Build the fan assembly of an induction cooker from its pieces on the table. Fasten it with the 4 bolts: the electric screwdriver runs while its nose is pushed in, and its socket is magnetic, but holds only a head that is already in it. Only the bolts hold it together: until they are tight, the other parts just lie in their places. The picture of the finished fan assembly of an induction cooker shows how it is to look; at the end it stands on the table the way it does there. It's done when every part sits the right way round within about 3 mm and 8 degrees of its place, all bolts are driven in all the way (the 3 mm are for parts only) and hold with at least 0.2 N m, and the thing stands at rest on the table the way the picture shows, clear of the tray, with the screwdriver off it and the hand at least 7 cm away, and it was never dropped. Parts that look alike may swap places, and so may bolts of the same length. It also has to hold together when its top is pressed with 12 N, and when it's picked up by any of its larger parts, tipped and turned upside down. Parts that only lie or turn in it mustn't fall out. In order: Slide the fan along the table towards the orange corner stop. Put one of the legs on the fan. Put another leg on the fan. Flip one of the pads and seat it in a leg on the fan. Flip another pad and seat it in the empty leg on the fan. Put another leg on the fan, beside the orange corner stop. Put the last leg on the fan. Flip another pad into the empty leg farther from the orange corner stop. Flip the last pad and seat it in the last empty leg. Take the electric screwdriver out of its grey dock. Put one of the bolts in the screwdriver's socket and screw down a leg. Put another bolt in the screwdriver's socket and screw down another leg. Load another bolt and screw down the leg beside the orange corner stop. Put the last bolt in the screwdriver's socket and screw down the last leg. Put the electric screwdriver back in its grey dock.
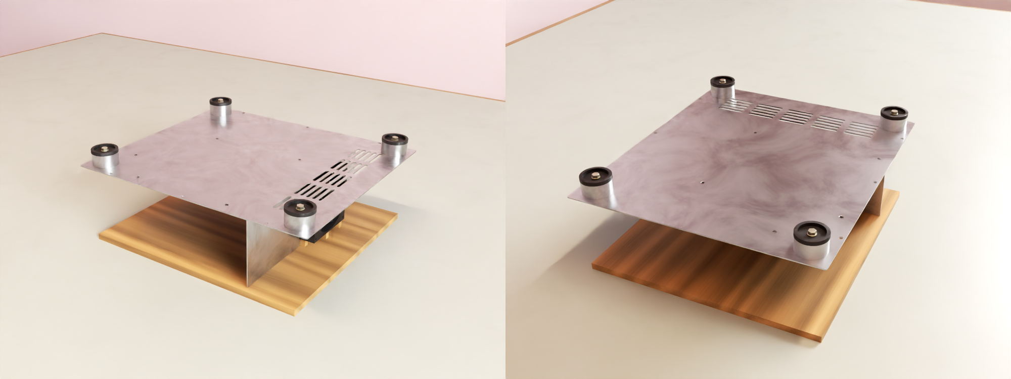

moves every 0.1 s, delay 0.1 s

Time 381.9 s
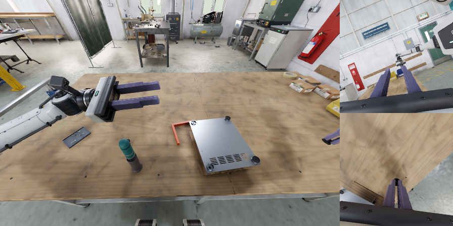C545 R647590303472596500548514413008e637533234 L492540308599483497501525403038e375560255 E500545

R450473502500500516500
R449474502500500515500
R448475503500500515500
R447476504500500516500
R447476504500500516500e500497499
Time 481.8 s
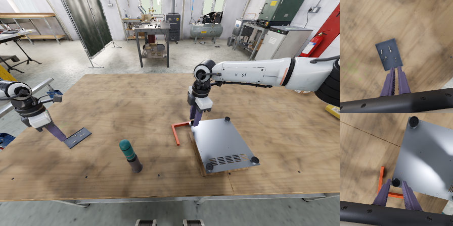C545 R530608339500600501526500404036e587525293 L370617321496600496574500432009e368535249 E500545

R499480499500502500500
R493471496500508500500
R487466494499514500500
R485471493498517500500
R485477494499518500500
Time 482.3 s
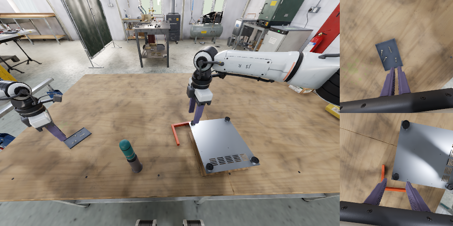C545 R527596338500600500515500401060e586522293 L370617321496600496574500432009e368535249 E500545

R484480492499518500500
R483481490498518500500
R481482489498518500500
R480484489499518500500
R480485488499518500500
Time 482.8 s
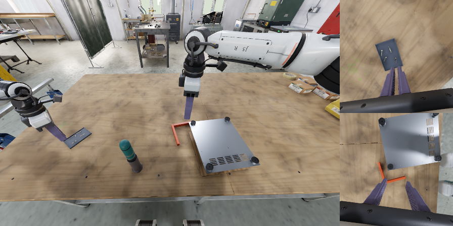C545 R518584333500600497480497402060e580516293 L370617321496600496574500432009e368535249 E500545

R480486486498518500500
R480487486498518499500
R480489485498518499500
R480491484499518500500
R479493483499518500500
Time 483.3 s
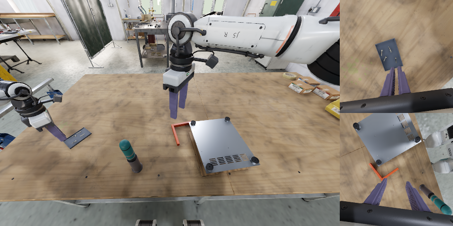C545 R506577325500600495447496415060e573511294 L370617321496600496574500432009e368535249 E500545

R478495482498519499500
R479496482498519499500
R479496482498518500500
R479496482498518500500
R479497481498518499500e485490498
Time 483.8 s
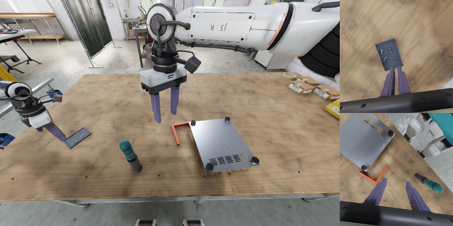C545 R495574316499600493421494440060e566507293 L370617321496600496574500432009e368535249 E500545

R479498481499518499500
R480498481499518499500
R481499482498518499500
R479499482498518499500
R479499481498518498500
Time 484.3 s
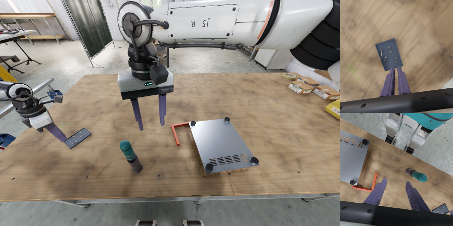C545 R483573305498600491404495471060e557503292 L370618321496600496574500432009e368535250 E500545

R480499480498518498500
R481498480498518499500
R480497480498518499500
R479496480498518498500
R478495481498516499500
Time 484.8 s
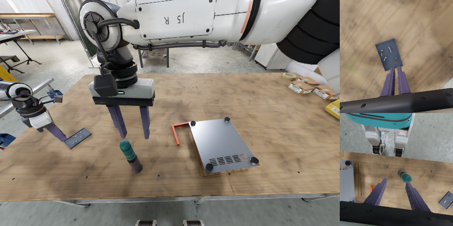C545 R472572294498599488400498506060e547500289 L370618321496600496574500432009e368535249 E500545

R478494481499512499500
R482494485499507499500
R487495490499503500500
R494497495
L500500500
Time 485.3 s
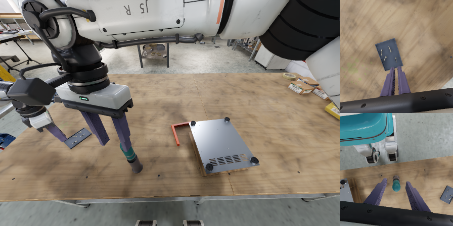C545 R462569285497599486403501525060e538498285 L370618321496600496574500432009e368535250 E500545

hold
hold
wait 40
R500501501
R500505505
R501512510
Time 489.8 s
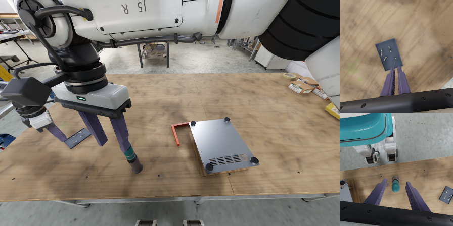C545 R461569285497599486403500525060e538498285 L370618321496600496574500432009e368535249 E500545

R503521516501500500500
R504529517
R502536510
R501539503
R501535500
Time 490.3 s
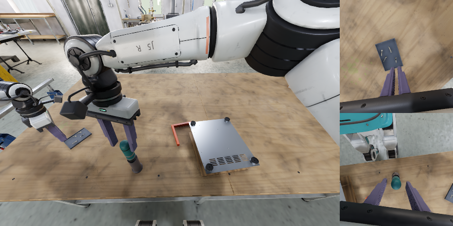C545 R463584291497599487403501525060e538504289 L370618321496600496574500432009e368535249 E500545

R500527500
R499520500
R499514500
R500508500
R500504500
